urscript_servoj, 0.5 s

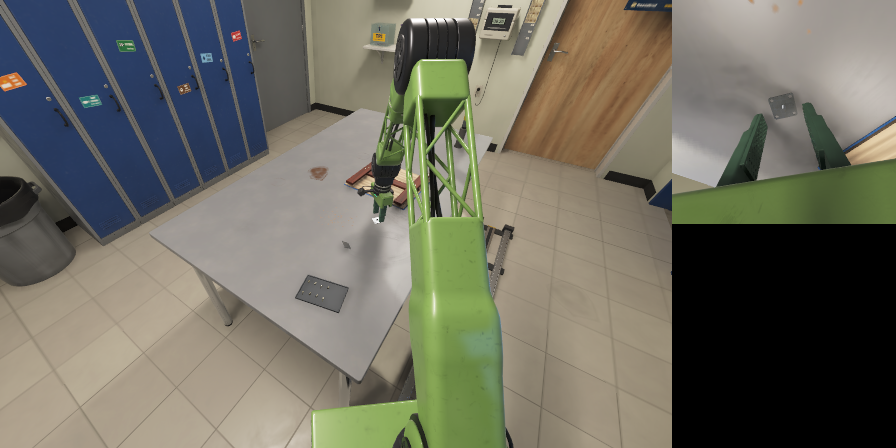R joints 5 47 104 0 30 -106, 858 -64 20, 0 0 -100, 98 20 -1, 47. Torso joints 580. Base. Head -5 42. Camera 23 187 748, 74 -7 -67, -9 -100 0
servoj([0.0806, 0.8156, 1.8110, -0.0056, 0.5161, -1.8465])
rq_move(139)
set_torso([0.580])
set_base([0.000, 0.000, 0.0000])
set_head([-0.0886, 0.7331])

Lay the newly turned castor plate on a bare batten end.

servoj([0.0774, 0.8002, 1.8097, -0.0052, 0.5327, -1.8439])
rq_move(122)
set_base([0.000, 0.000, -0.0001])
set_head([-0.0862, 0.7344])
